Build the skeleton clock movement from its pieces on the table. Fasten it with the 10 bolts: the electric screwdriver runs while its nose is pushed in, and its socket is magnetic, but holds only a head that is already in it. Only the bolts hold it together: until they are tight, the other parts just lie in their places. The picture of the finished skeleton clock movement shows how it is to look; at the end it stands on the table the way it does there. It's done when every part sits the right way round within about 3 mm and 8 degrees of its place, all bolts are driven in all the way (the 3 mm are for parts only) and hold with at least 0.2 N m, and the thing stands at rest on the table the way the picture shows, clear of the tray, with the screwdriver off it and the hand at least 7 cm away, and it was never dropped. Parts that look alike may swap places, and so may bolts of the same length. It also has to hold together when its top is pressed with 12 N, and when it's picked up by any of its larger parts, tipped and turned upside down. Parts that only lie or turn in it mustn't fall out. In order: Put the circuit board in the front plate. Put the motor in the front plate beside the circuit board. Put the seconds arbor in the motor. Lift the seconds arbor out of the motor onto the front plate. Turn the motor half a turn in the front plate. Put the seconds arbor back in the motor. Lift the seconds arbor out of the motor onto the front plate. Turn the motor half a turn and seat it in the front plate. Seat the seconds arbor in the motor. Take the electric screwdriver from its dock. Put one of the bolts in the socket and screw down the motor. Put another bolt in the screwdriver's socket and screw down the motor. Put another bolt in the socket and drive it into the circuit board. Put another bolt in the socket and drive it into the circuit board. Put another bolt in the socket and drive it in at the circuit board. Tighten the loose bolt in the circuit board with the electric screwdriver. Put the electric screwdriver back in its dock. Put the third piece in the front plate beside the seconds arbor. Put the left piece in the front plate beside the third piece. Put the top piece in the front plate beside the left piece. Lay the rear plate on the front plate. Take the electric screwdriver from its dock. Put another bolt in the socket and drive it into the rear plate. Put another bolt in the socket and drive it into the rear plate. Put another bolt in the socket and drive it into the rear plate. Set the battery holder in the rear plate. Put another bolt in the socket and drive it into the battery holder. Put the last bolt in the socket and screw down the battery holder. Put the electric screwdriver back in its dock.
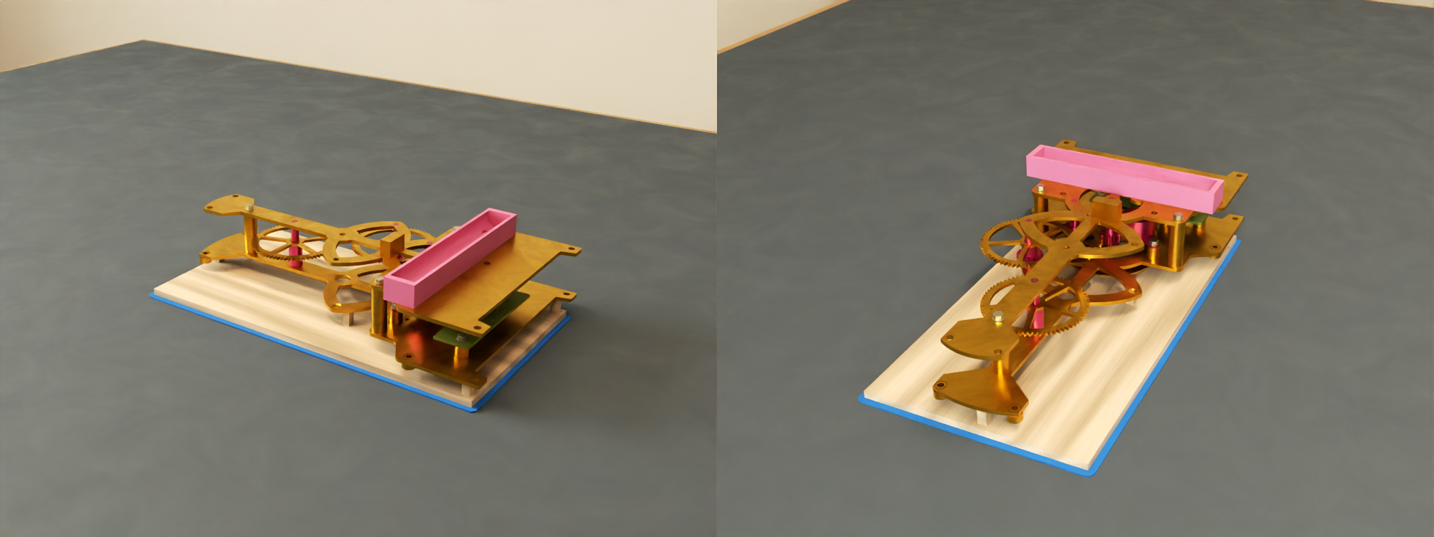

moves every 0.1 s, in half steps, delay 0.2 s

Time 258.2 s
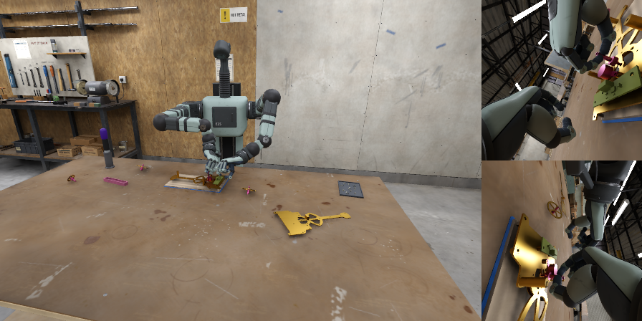C519 R462617530467582453558478421000t515529590i516544591m506537556r491535550e400565580 L480612510472578444577553536008t515475591i515446592m505464562r492466555e538535578

hold
hold
hold
hold
hold
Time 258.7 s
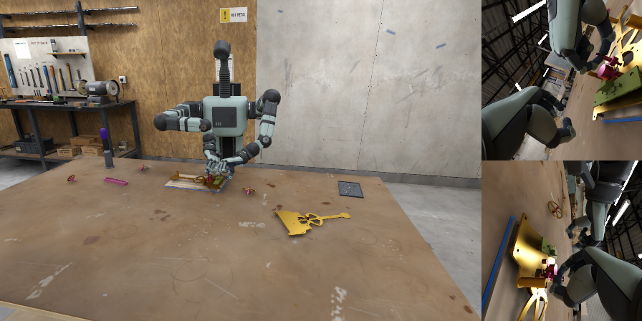C519 R462617530466582454558479421000t515529591i516543591m506537556r491535550e401565579 L480612510472578444577553536008t515475591i515446592m505464562r492466555e538535578

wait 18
R501498504499500501500
R501500504497500503500
R503500506496500504500
R501502504
R501502504i501497499
hold
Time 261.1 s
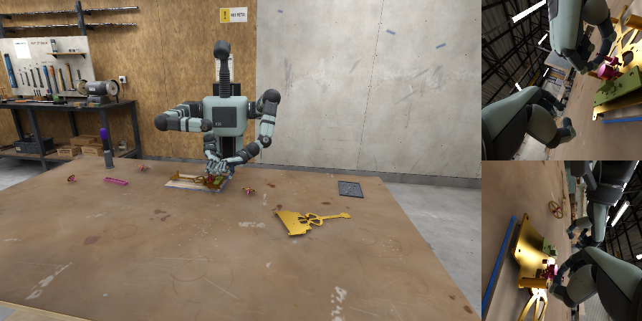C519 R463618531465580452558479422000t515529591i516543591m506537556r491535550e402565579 L480612510472578444577553536008t515475591i515446592m505464562r492466555e538535578

hold
Ri500497498
Rt500504498i500496498
hold
hold
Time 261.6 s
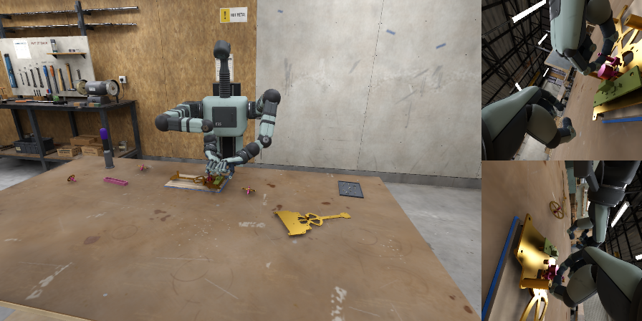C519 R463618531464580452558479421000t515529591i516543592m506537556r491535550e402565579 L480612510472578444577553536008t515475591i515446592m505464562r492466555e538535578

hold
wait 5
R500500503
hold
hold
hold
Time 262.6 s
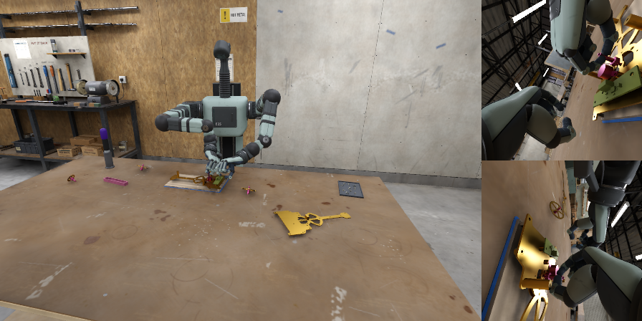C519 R463618531465580452558479421000t515529591i516543592m506537556r491535550e402565579 L480612510472578444577553536008t515475591i515446592m505464562r492466555e538535578

hold
hold
hold
hold
R500498503
R500496503
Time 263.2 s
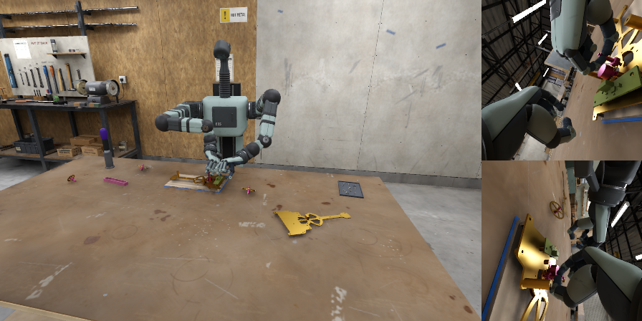C519 R463618531465580452558479421000t515530591i516543592m506537556r491535550e402565579 L480612510472578444577553536008t515475591i515446592m505464562r492466555e538536578

R500494503499496501500
R500494503499484501500
R499496504499480501500
R499498504500486500500
R500502506e486504506
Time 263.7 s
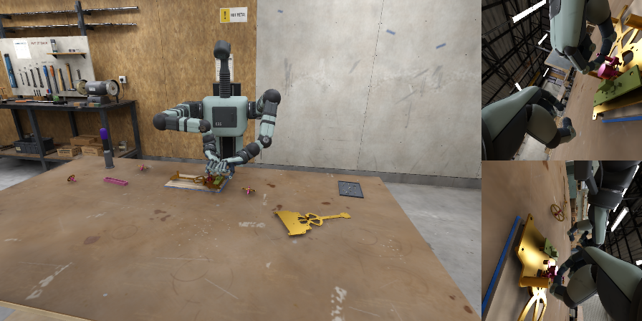C519 R463618531468579449565479427000t515530591i516543592m506537556r491535550e397563581 L480612510472578444577553536008t515475591i515446592m505464562r492466555e538535578

hold
hold
hold
hold
hold
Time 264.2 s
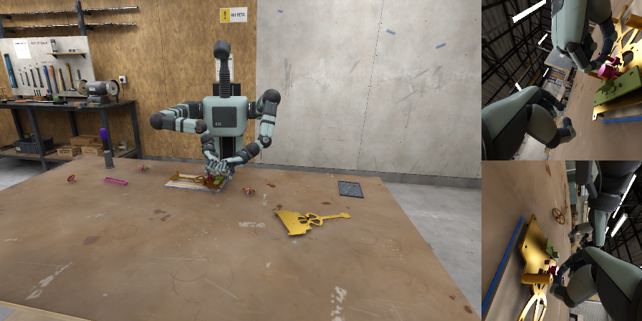C519 R463618531469580448567479428000t515530591i516543592m506537556r491535550e395564581 L480612510472578444577553536008t515475591i515446592m505464562r492466555e538535578

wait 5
R500500503
hold
hold
hold
hold
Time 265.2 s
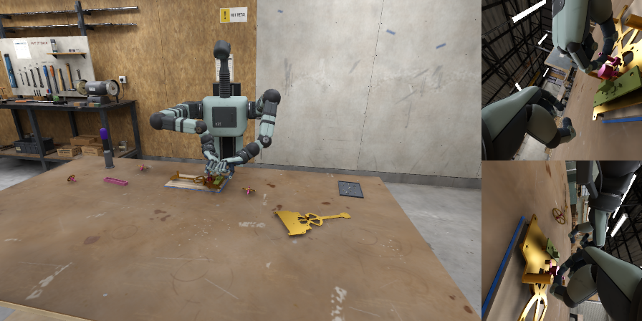C519 R463618531469580448567479428000t515530591i516543592m506537556r491535550e395564581 L480612510472578444577553536008t515475591i515446592m505464562r492466555e538535578

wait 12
Ri501496497
hold
Rt500504499
hold
hold
hold
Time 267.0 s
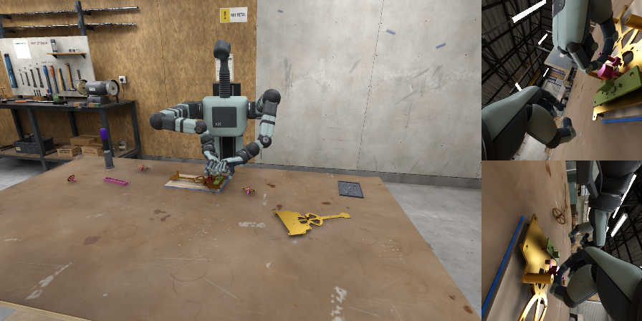C519 R463618531469580448567479428000t514530591i516543592m506537556r491535550e395564581 L480612510472578444577553536008t515475591i515446592m505464562r492466555e538535578

hold
Rt501504498
hold
hold
hold
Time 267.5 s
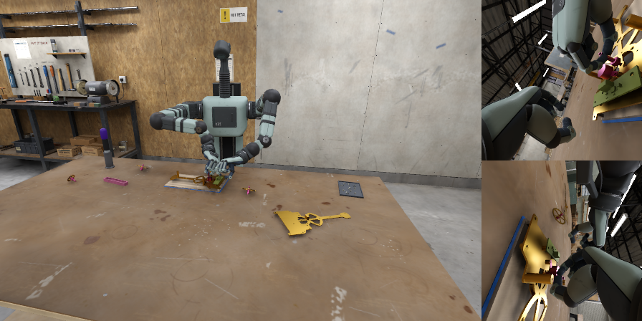C519 R463618531469580448567479428000t514530591i516543592m506537556r491535550e395564581 L480612510472578444577553536008t515475591i515446592m505464562r492466555e538535578

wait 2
R501496501
R501494501
R500496503499490501500i500497498
R500498503499478501500
R499498501499482501500
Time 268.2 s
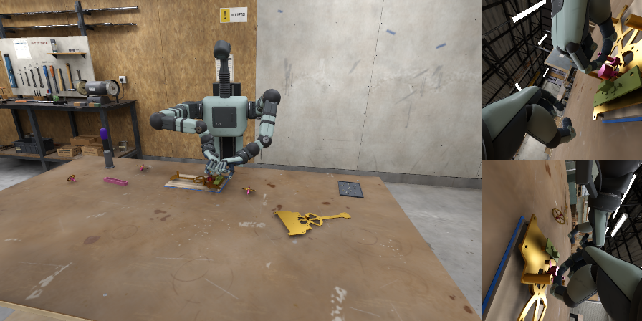C519 R463618531470580448567479429000t514530591i516543592m506537556r491535550e394563582 L480612510472578444577553536008t515475591i515446592m505464562r492466555e538535578

R499500501
R500502503500498500500
hold
hold
hold
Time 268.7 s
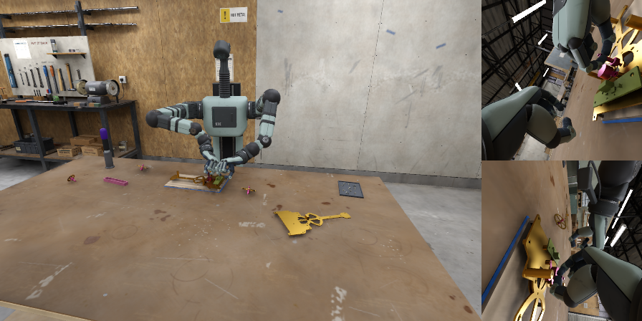C519 R463618531474579444574479437000t514530591i516543592m506537556r491535550e389561584 L480612510472578444577553536008t515475591i515446592m505464562r492466555e538535578

hold
R501498501
hold
hold
hold
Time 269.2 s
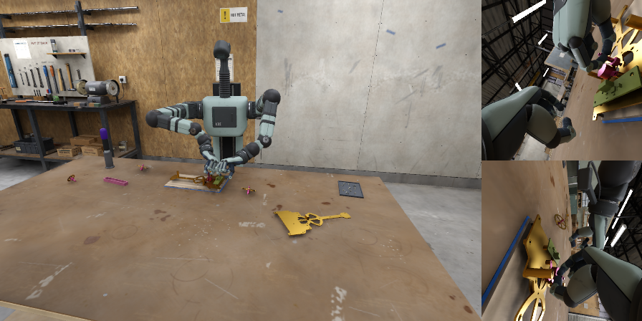C519 R463618531474579445574479436000t514530591i516543592m506537556r491535550e390561584 L480612510472578444577553536008t515475591i515446592m505464562r492466555e538536578

hold
R501496501
R501496501500494500500
R500496503500482500500
R497498503499480501500
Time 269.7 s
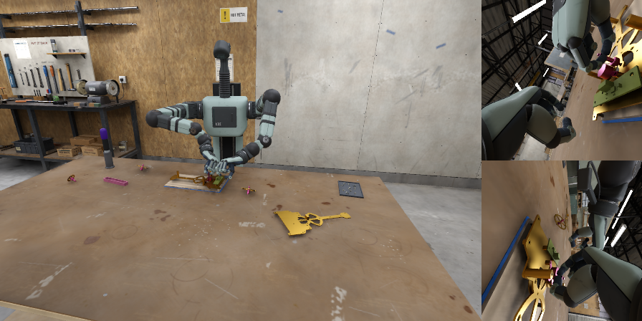C519 R463618531476579444577480439000t514530591i516543592m506537556r491535550e389561584 L480612510472578444577553536008t515475591i515446592m505464562r492466555e538536578

R497500503499488501500
R500502503
hold
R501500501t501504498
hold
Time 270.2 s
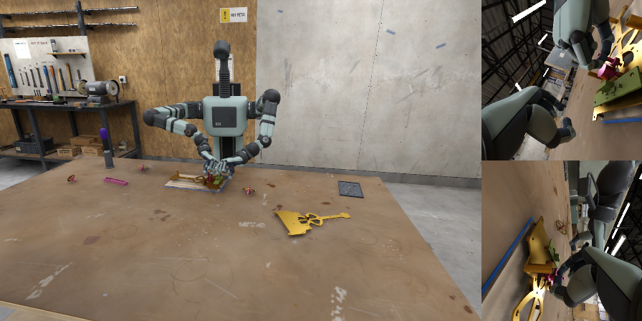C519 R463618531480579442581480445000t514530591i516543592m506537556r491535550e385560586 L480612510472578444577553536008t515475591i515446592m505464562r492466555e538535578

hold
hold
hold
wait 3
R500498500503500500500
R500496500507500498500i500497499
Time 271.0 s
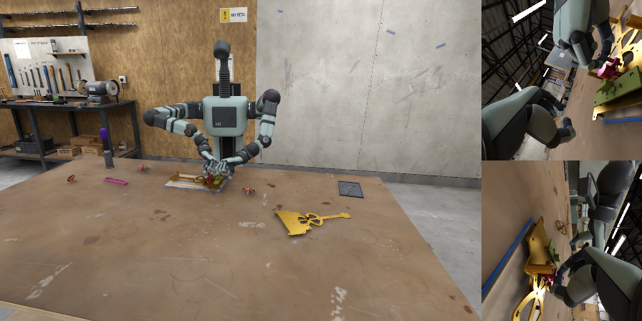C519 R463618531480579442581480445000t514530591i516543592m506537556r491535550e385560586 L480612510472578444577553536008t515475591i515446592m505464562r492466555e538536578

R500492500508498500500
R500492500510492501500
R499494501507484501500i501497498
R497496503501478501500e476506513
R497498503500472503500
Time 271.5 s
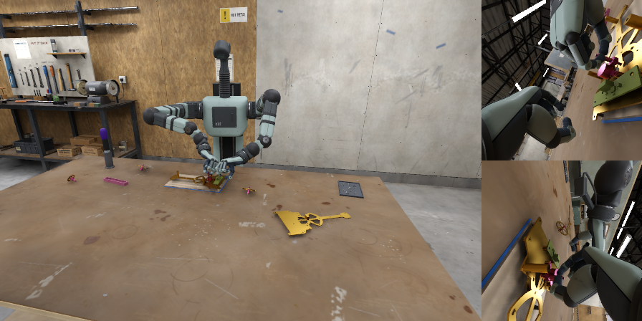C519 R463617530482583447584484447000t515530591i516543592m506537556r491535550e384558587 L480612510472578444577553536008t515475591i515446592m505464562r492466555e538535578

R499500504500466503500
R500498503499464501500
R500498503499466501500
R500498503499466501500
R500498503499464501500
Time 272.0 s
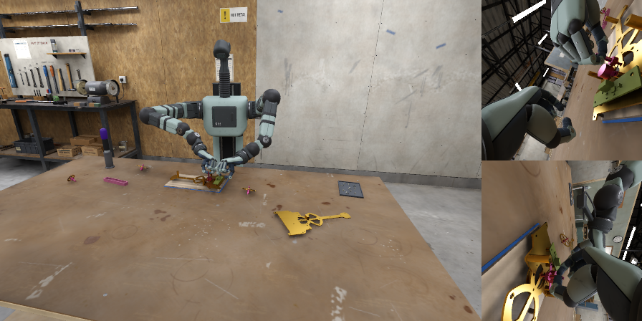C519 R463617531497582443595485473000t515530591i516543592m506537556r491535550e378558591 L480612510472578444577553536008t515475591i515446592m505464562r492466555e538535578

R499498501500464503500
R499498501500466503500e500502500
R499498501497466503500
R499500501500466503500
R499498501500466503500
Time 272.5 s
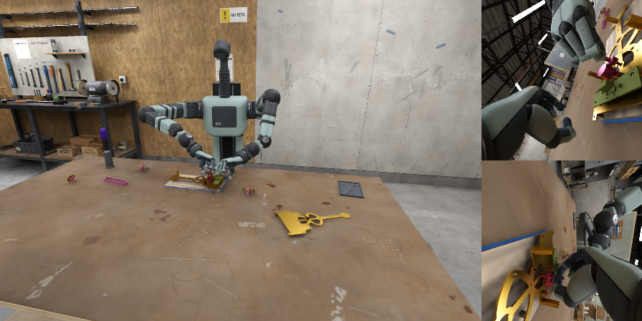C519 R463617531514582444599487506000t515530591i516543592m506537556r491535550e377558592 L480613510472578444577553536008t515475591i515446592m505464562r492466555e538536579

R500498503500466503500
R501498504499466501500
R500498503499466501500
R500500503499470504500t501504498
R500502503500476503500
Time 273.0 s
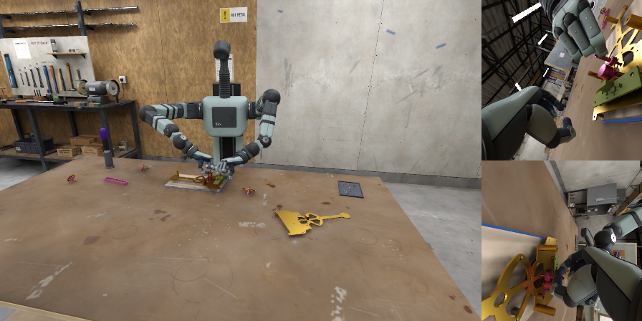C519 R463617532529582450592490537000t515530591i516543592m506537556r491535550e380556590 L480612510472578444577553536008t515475591i515446592m505464562r492466555e538536579

R500500503499482501500
R499498501499486501500
R500498500500488500500
R501500501500490500500
R500502503500492503500
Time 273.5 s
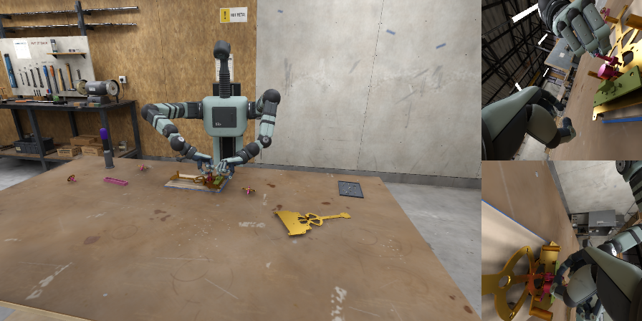C519 R464617532537582457583491555000t515530591i516543592m506537556r491535550e384554587 L480612510472578444577553536008t515475591i515446592m505464562r492466555e538535579

R501500504500494503500
hold
hold
hold
hold
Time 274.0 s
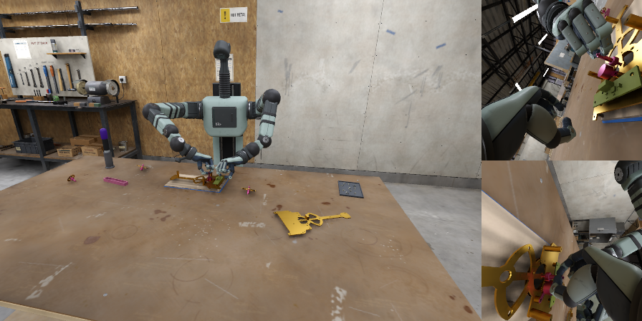C519 R464618532538583459580492559000t515530591i516543592m506537556r491535550e386553586 L480612510472578444577553536008t515475591i515446592m505464562r492466555e538535579

hold
hold
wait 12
R499498501500500494500
R497498500498500490500
R496500501500500492500
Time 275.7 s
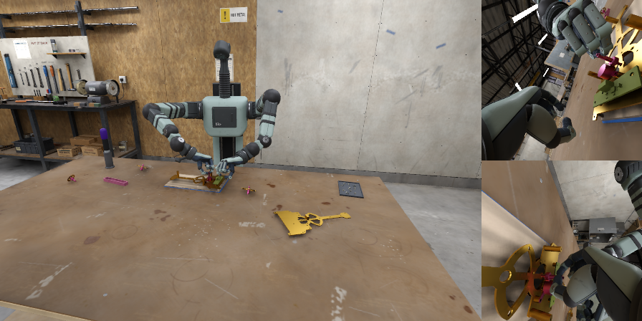C519 R464617532540582459580491559000t515530591i516543592m506537556r491535550e385554587 L480612510472578444577553536008t515475591i515446592m505464562r492466555e538535579

hold
R499500501
hold
hold
R501498501
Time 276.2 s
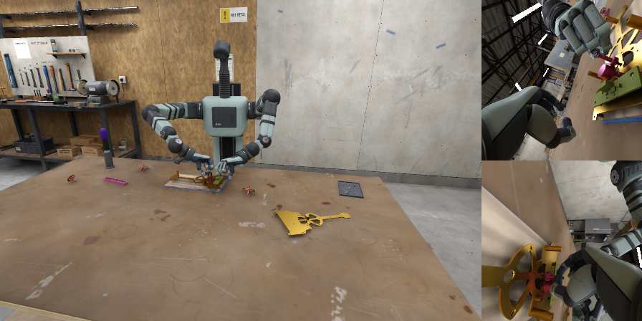C519 R463618532543580459580488559000t515530591i516543592m506537556r491535550e384555587 L480612510472578444577553536008t515475591i515446592m505464562r492466555e538535579

hold
hold
hold
hold
hold
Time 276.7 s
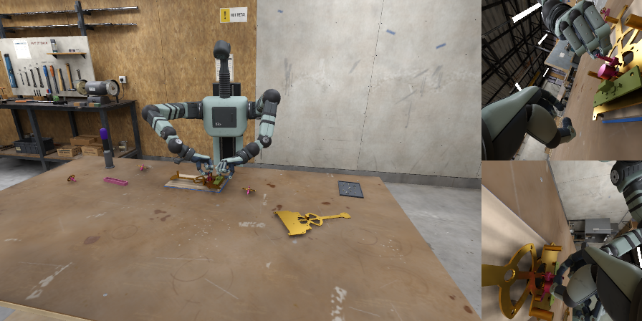C519 R463618532543580459580488559000t515530591i516543592m506537556r491535550e384555587 L480612510472578444577553536008t515475591i515446592m505464562r492466555e538536579

hold
R500500503
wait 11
R501500501
hold
R500500503
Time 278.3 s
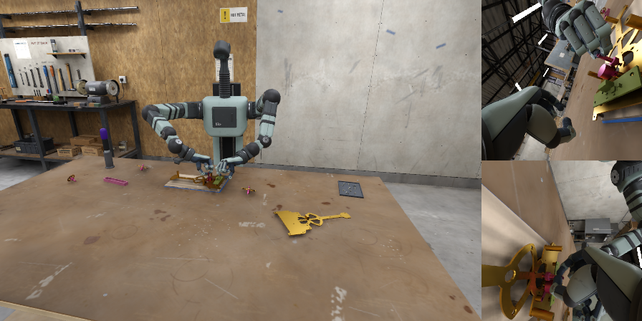C519 R463618532543580459580488559000t515530591i516543592m506537556r491535550e384555587 L480612510472578444577553536008t515475591i515446592m505464562r492466555e538535579

hold
hold
hold
hold
hold
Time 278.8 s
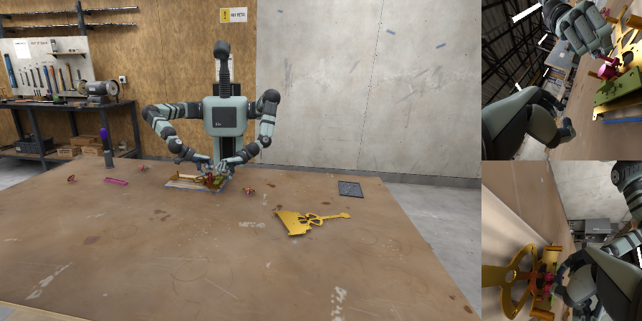C519 R463618532543580459580488559000t515530591i516543592m506537556r491535550e384555587 L480612510472578444577553536008t515475591i515446592m505464562r492466555e538536579

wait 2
R501498501
R501496501500498500500
R501494501500488500500
R501496501499478501500
R501500501499482501500
R500504503e515494493
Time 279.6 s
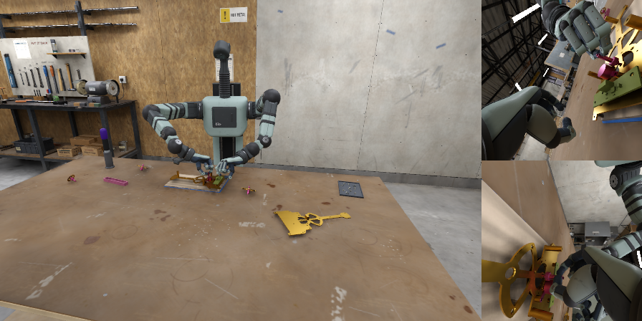C519 R463618532546580462575488566000t515530591i516543592m506537556r491535550e387554586 L480612510472578444577553536008t515475591i515446592m505464562r492466555e538536579

Ri500496498
R500500503
Ri500497498
hold
hold
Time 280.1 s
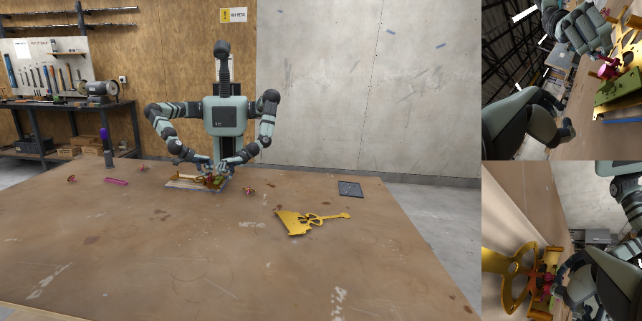C519 R463618532547580463573489568000t515530591i516543592m506537556r491535550e388553585 L480612510472578444577553536008t515475591i515446592m505464562r492466555e538535578

hold
hold
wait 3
R500496503
R500494503500494500500
R500496500499482501500i501496498e531486488
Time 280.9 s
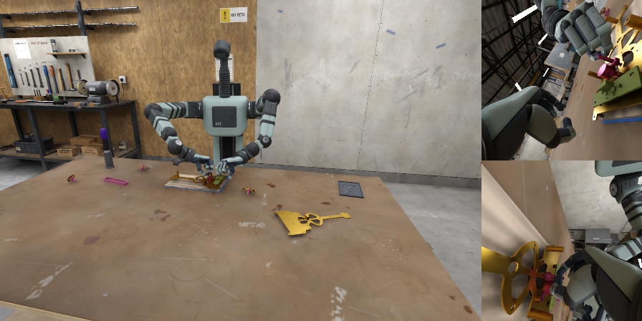C519 R463618532547581463573489568000t515530590i516544592m506537556r491535550e388553585 L480612510472578444577553536008t515475591i515446592m505464562r492466555e538535578

R500500500499480501500
R501500501499488501500
R500500503
hold
R500500503
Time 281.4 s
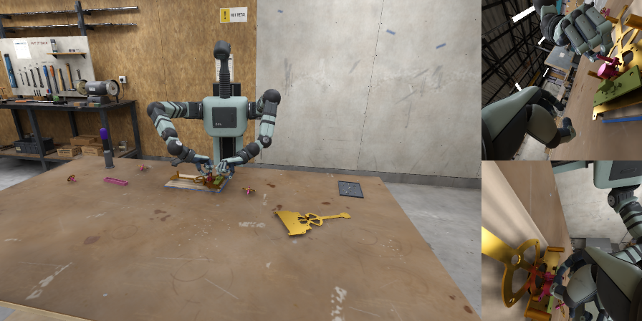C519 R463618532550581468565490576000t515530591i516543592m506537556r491535550e393551583 L480612510472578444577553536008t515475591i515446592m505464562r492466555e538535579

hold
hold
hold
hold
hold
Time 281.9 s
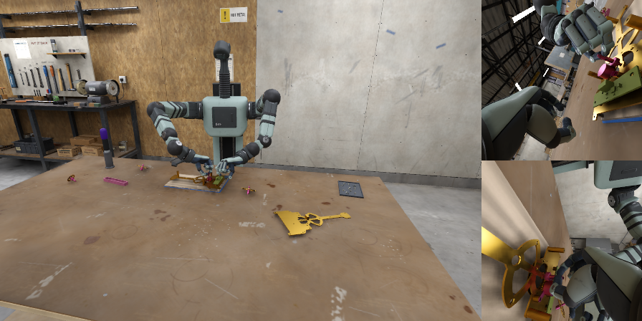C519 R463618532550581468565490575000t515530591i516543592m506537556r491535550e393551583 L480612510472578444577553536008t515475591i515446592m505464562r492466555e538536579

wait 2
R500496500e508496497
R500496500500496500500t501503499
R501496501500486500500
R500498503499480501500
R500502503499486501500e528498488
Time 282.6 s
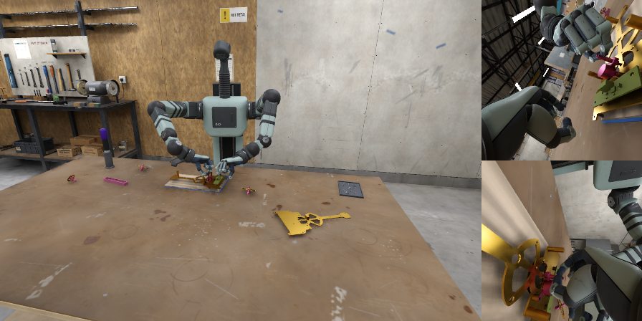C519 R463618532552581472560490580000t515530591i516543592m506537556r491535550e395550582 L480612510472578444577553536008t515475591i515446592m505464562r492466555e538536579

R500502500500494500500
hold
hold
hold
R500500503
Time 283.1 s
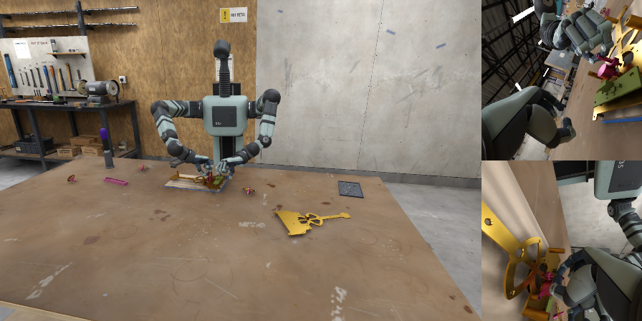C519 R463618532553581474556490582000t515530591i516543592m506537556r491535550e398549581 L480612510472578444577553536008t515475591i515446592m505464562r492466555e538535578

hold
hold
hold
hold
hold
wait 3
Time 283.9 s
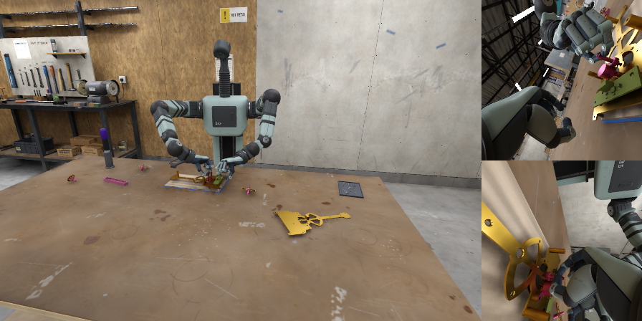C519 R463618532553581474556490582000t515530591i516543592m506537556r491535550e398549581 L480612510472578444577553536008t515475591i515446592m505464562r492466555e538535578

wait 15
Rt500502499i500498499
Rt500499500i500501500
hold
hold
Rt500498500i500502500
Rt500495500i499507500m500500503r500499503
Rt500494500i499509500m500500505r500499504
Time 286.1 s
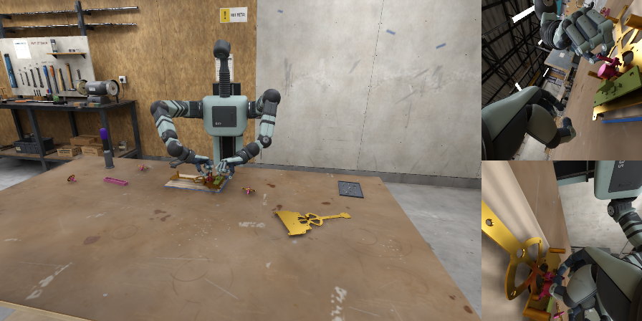C519 R463618532553581474556490582000t515529591i516544592m506537556r491535550e398549581 L480612510472578444577553536008t515475591i515446592m505464562r492466555e538535578

Rt500496500i499507500r500499504
Rt499499500m500500503r500500503
Rt499502500
Rt500502500m500500501
Rr500500501
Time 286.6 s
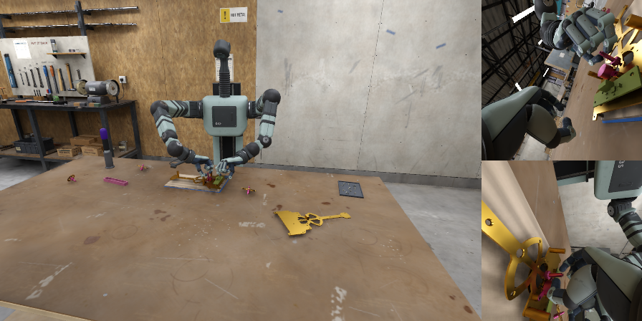C519 R463618532553581474556490582008t514525591i515553592m506537561r491534555e398549581 L480612510472578444577553536008t515475591i515446592m505464562r492466555e538535578

Rm500500501
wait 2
R497494503
R490482507
R483470512
R480468512
R485478510
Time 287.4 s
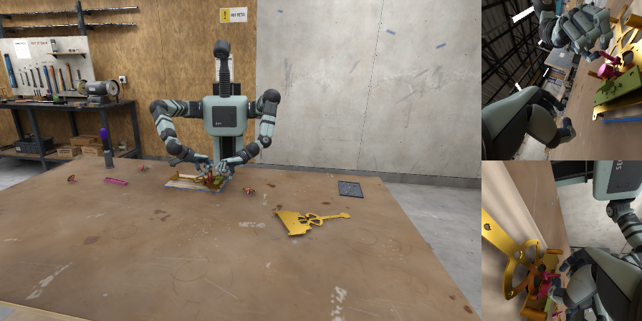C519 R461615533553581474556490582007t515526591i515553592m506537562r491534556e396547582 L480612510472578444577553536008t515475591i515446592m505464562r492466555e538535578

R492490506
hold
hold
hold
hold
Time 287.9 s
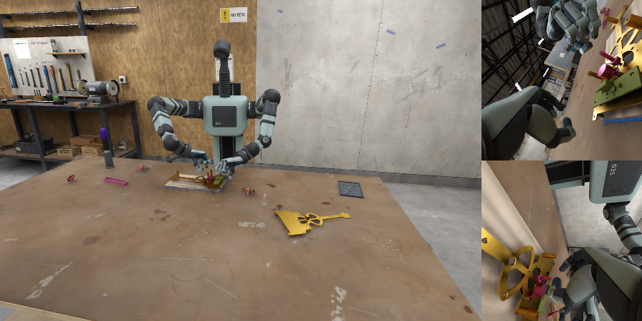C519 R459612534553581474556490582007t515526591i515553592m506537562r491534556e394545584 L480612510472578444577553536008t515475591i515446592m505464562r492466555e538535578

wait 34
Rt500499500
R503498503503506503500 L503500508503496506500
R504498501509516508500 L505502518507490513500
R507496501514528514500 L508504530515484522500
R510496501520540519500 L512508539520478531500
R513498501525546524500 L515512545526474536500
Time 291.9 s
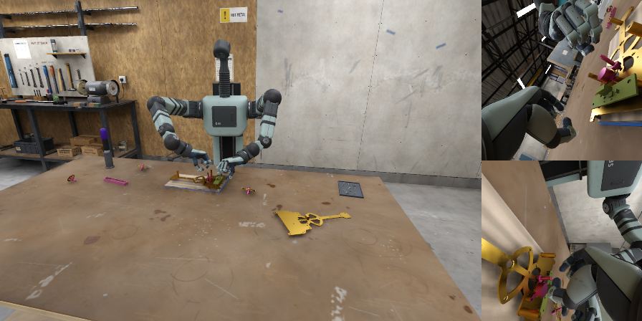C519 R460612534545585474565488575008t515525591i515553592m506537562r491534556e393543584 L481613513468579447569557544008t515475591i515446592m505464562r492466555e540536579

R514498500527550526500 L515514548528472540500
R511498500525546524500 L512512542525474538500
R510498501520538519500 L511510535520480531500
R506500500514528514500 L505504527515486522500
R503500500510520510500 L502502521510488515500
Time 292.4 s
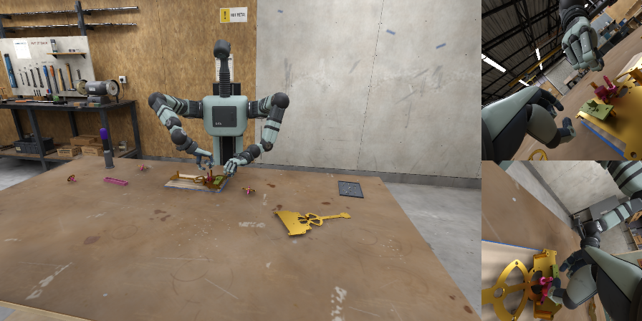C519 R462613533514598483593493536008t515525591i515553592m506537562r491534556e396539584 L484617525453577457533561572008t515475591i515446592m505464562r492466555e550541579

R503500500506512506500 L500500514506492508500
hold
hold
R500498503500500500500
hold
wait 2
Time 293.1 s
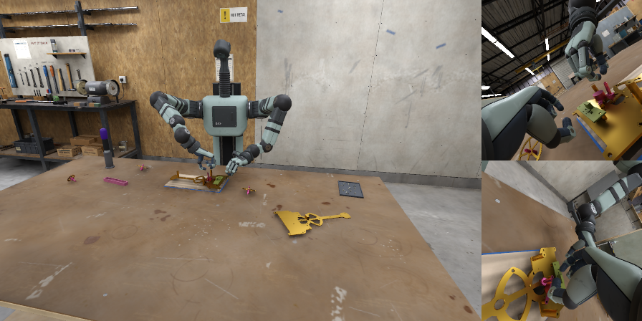C519 R462613533509599486596495529008t515525591i515553592m506537562r491534556e398538584 L484617527451576458527560576008t515475591i515446592m505464562r492466555e552542579

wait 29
R499502501
R497508500500500497500
R499514499500498494500
R499518499500498494500
R499520499
R501520499
R503514500
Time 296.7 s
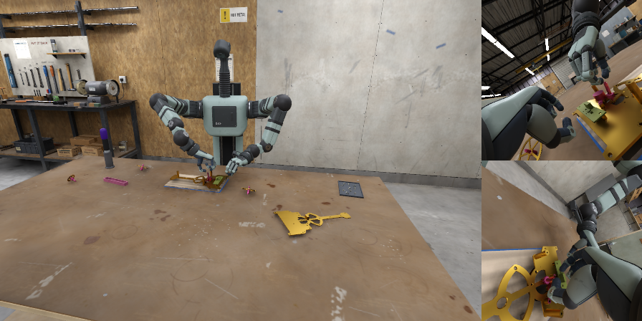C519 R462617532513598486595492530008t515525591i515553592m506537562r491534556e397542583 L484617527451576458527559576008t515475591i515446592m505464562r492466555e552542579

hold
hold
hold
hold
hold
hold
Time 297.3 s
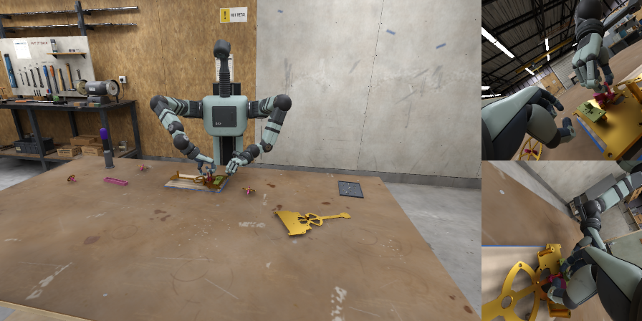C519 R462619532513598486595492530008t515525591i515553592m506537562r491534556e398543583 L484617527451576458527560576008t515475591i515446592m505464562r492466555e552542579

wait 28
Rt500504500i500496500
Rt500505500i500495500
Ri501495500
Rt500503500i501495500
Rt500502500i501495500
Rt500503499i500495499
Rt500500499i500499499
